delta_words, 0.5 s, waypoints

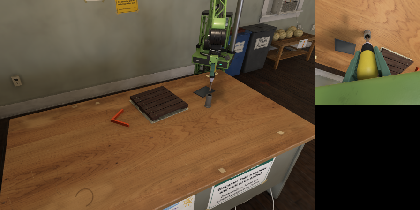R 347 630 1284, 1 100 -1, -33 -1 -94, 33. Base. Camera 876, 0 56 83, 100 1 0

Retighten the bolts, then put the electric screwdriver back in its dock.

R down 26 close 32
